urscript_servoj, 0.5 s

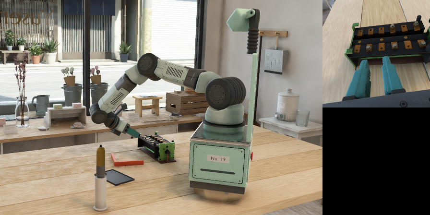R joints 26 74 23 70 -69 92 -27, 447 -312 108, -56 -64 -53, -75 66 0, 24. Camera -154 1513 623, 25 -95 -20, -97 -26 3
servoj([0.4595, 1.3001, 0.4026, 1.2201, -1.1984, 1.6071, -0.4648])
rq_move(190)

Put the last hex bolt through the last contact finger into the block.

servoj([0.6567, 1.0841, 0.6437, 1.6370, -1.2549, 1.1394, -0.5312])
